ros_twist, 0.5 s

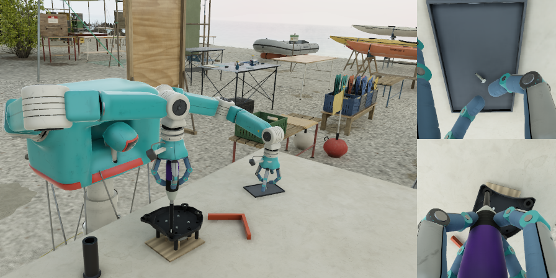R 447 -85 253, 1 0 -100, -80 60 -1, 28, tips 0 -22 120, 20 0 119, 0 19 119, -21 0 120. L 424 531 26, -1 0 -100, -96 -30 1, 11, tips 0 12 111, 93 0 111, 0 -12 111, -96 0 109. Base. Camera 1049 -732 675, -57 76 -32, 79 61 5

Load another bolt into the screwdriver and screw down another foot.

right_twist: {linear: {x: 0.000, y: -0.001, z: -0.009}, angular: {x: 0.00, y: 0.00, z: 0.00}}
right_gripper: {position: 0.013}
right_thumb: {thumb_x: 0.000, thumb_y: 0.000, thumb_z: 0.000}
right_index: {index_x: 0.000, index_y: 0.000, index_z: 0.000}
right_middle: {middle_x: 0.000, middle_y: 0.000, middle_z: 0.000}
right_ring: {ring_x: 0.000, ring_y: 0.000, ring_z: 0.000}
left_twist: {linear: {x: 0.000, y: 0.000, z: 0.000}, angular: {x: 0.00, y: 0.00, z: 0.00}}
left_gripper: {position: 0.011}
left_thumb: {thumb_x: 0.000, thumb_y: 0.000, thumb_z: 0.000}
left_index: {index_x: 0.000, index_y: 0.000, index_z: 0.000}
left_middle: {middle_x: 0.000, middle_y: 0.000, middle_z: 0.000}
left_ring: {ring_x: 0.000, ring_y: 0.000, ring_z: 0.000}
cmd_vel: {linear: {x: 0.000, y: 0.000}, angular: {z: 0.000}}
